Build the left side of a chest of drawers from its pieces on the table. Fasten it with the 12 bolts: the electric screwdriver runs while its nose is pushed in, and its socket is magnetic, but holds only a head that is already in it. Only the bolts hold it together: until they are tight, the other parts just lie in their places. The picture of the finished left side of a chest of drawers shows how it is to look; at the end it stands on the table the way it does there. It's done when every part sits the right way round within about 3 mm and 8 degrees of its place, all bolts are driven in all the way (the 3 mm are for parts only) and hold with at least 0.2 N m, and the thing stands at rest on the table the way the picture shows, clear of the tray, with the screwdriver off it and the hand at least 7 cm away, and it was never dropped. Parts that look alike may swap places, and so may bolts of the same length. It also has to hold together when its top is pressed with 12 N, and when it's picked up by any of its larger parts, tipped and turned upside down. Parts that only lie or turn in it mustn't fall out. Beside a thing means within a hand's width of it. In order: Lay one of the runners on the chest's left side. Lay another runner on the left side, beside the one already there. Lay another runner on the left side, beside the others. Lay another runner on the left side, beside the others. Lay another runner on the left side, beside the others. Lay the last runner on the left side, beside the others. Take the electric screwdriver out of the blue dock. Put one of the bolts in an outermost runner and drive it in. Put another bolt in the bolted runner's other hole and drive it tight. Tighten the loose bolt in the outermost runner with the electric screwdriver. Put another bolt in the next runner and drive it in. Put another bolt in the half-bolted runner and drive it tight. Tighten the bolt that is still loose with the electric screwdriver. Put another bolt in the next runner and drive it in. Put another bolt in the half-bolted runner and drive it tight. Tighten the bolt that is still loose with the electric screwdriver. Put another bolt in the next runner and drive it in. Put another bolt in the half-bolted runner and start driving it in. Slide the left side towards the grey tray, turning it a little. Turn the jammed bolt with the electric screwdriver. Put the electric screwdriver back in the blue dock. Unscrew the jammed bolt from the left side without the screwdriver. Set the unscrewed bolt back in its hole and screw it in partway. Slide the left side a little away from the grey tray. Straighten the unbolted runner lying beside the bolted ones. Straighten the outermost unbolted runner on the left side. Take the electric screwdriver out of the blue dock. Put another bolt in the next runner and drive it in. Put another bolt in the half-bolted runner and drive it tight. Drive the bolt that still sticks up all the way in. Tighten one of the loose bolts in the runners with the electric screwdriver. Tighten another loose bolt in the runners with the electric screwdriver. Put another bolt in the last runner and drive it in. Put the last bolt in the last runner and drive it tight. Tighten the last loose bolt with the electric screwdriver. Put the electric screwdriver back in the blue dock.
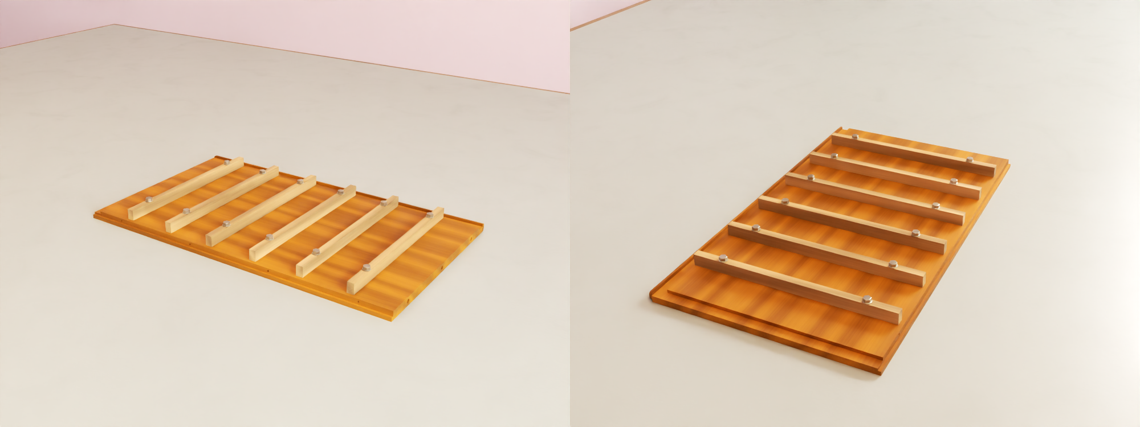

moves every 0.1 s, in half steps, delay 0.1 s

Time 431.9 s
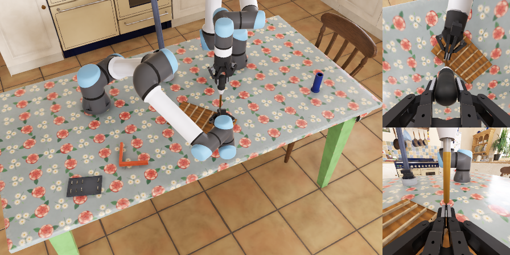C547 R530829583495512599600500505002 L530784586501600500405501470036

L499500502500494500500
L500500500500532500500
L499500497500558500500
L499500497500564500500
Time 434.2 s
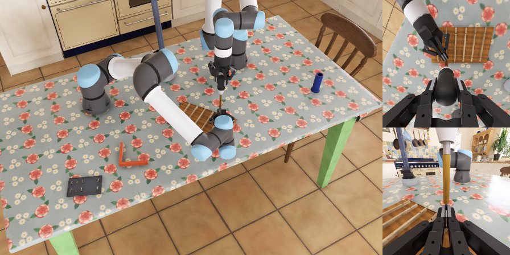C547 R530829583495512599600500505002 L530784586500600499411501546036

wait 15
R500500500500500500507
hold
hold
hold
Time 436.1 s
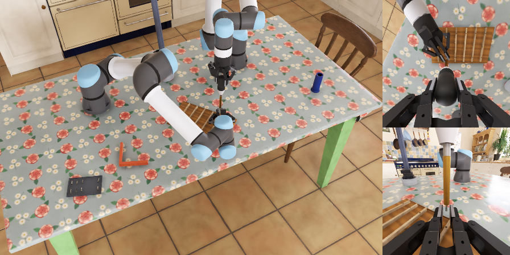C547 R530829583495512599600500505013 L530785586501600499411501546036

hold
R500498489
R501498474498500499500
R509500460486492498500
R517504451470482498487
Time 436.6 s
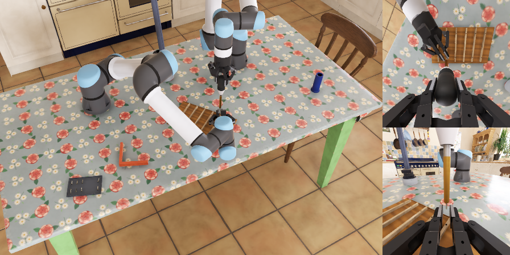C547 R530829580495513599600500505013 L530785586501600499411501546036

R526510450459474495500 L498508499
R530516456452470490500 L498522499
R531524464451470487500 L497534501
R529534465452470485500 L499540502
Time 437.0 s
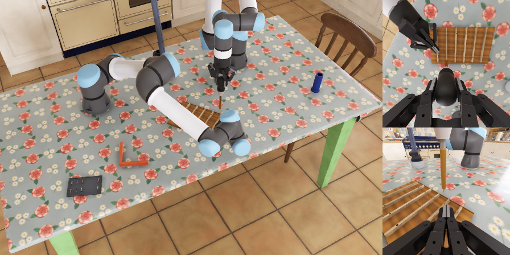C547 R535831570480540589597499522000 L530787586501600499411501546036

R520542474464476488500 L499538502
R510538487477486492500 L500526500
R504534495 L500512500
R502522501495498498500 L500502500
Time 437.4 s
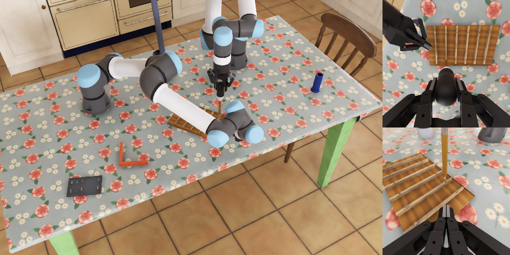C547 R540839564470563572592500538000 L530795586501600499411501546036

R500514500
hold
hold
hold
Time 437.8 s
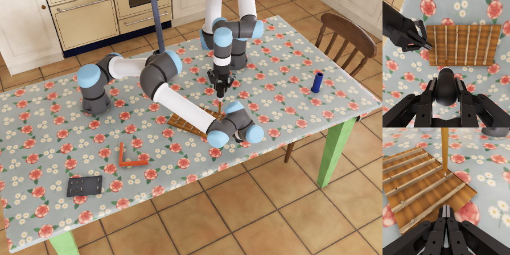C547 R540841564470565570592500539000 L530796586501600498411501546036

hold
hold
hold
hold
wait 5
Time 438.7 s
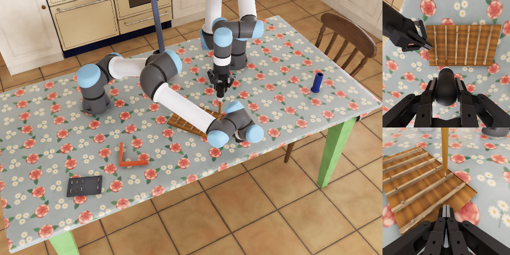C547 R540841564470565570592500539000 L530796586501600499411501546036

hold
hold
hold
hold
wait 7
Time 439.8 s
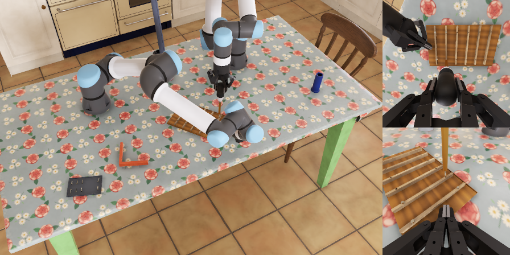C547 R540841564470565570592500539000 L530796586501600499411501546036

hold
hold
hold
hold
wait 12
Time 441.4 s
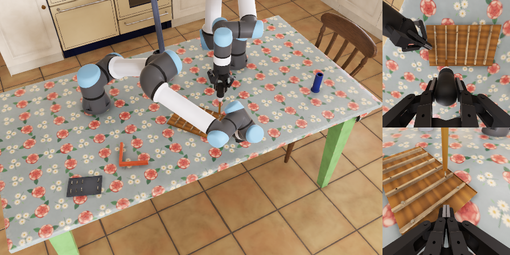C547 R540841564470565570592500539000 L530796586501600499411501546036

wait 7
L500500500
L502502501
L504504502
L502502501
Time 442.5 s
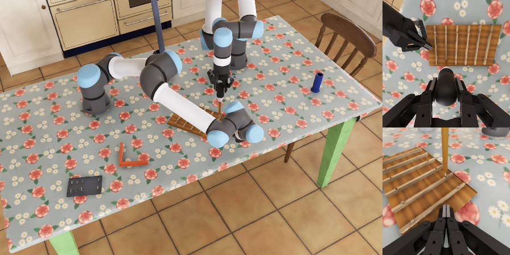C547 R540841564470565570592500539000 L530796586501600499411501546036

L500502500
L500502500
L500504500
hold
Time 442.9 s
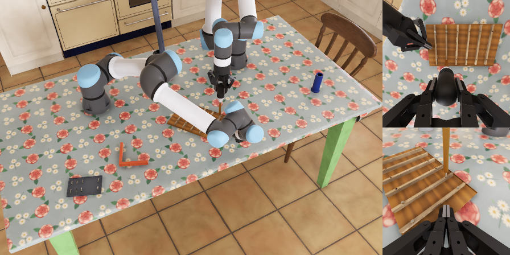C547 R540841564470565570592500539000 L530797587501600499411501546036

L500502500
L500504500
L500506500
L500504500
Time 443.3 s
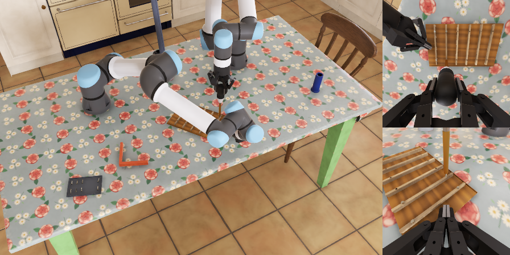C547 R540841564470565570592500539000 L530798587501600499411501546036

L500504500
hold
L500502500
hold
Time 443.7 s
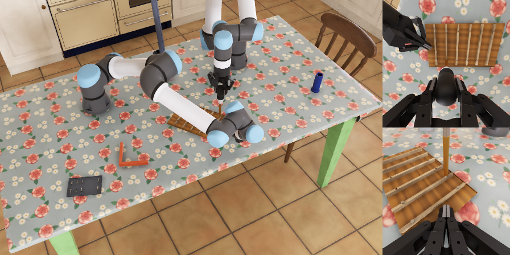C547 R540841564470565570592500539000 L530799586501600499411501546036

L500502500
L501502498
hold
L503502499
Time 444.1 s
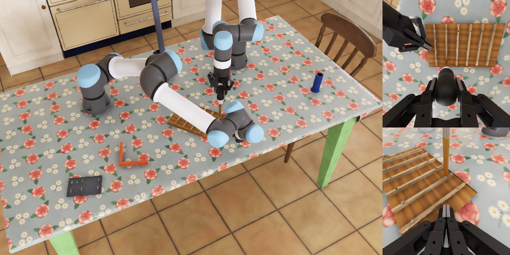C547 R540841564470565570592500539000 L530800586501600499411501546036

L504500502
L501500503
L498500504
hold
